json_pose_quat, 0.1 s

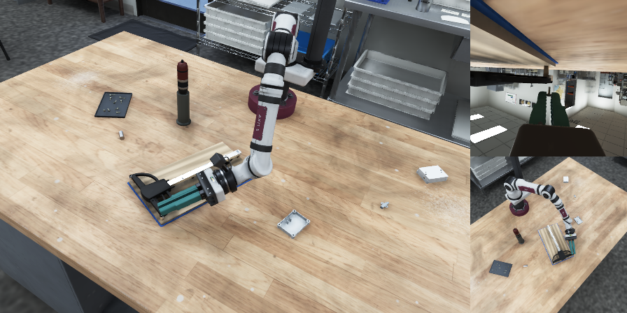R 622 12 814, 78 -57 -25, 59 81 2, 6. Camera 1030 378 1448, -68 -33 -66, -50 86 8
{"arm": {"position": [0.622, 0.012, 0.814], "rotation": [0.583, 0.251, 0.751, -0.184], "gripper": 0.006}}

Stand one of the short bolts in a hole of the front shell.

{"arm": {"position": [0.622, 0.012, 0.812], "gripper": 0.003}}
